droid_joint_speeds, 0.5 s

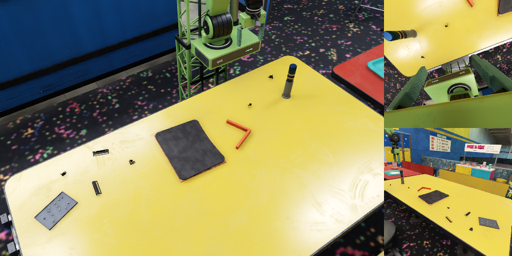R joints 8 0 147 0 34 0, 391 -44 1102, -1 0 -100, -12 -99 0, 104. Torso joints 630. Base. Camera 1431 -944 1971, -59 33 -73, 51 86 -3

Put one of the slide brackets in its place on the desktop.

[0.00, 0.00, 0.00, 0.00, 0.00, 0.00, 0.00, 0.000, -0.001, 0.061, -0.385]
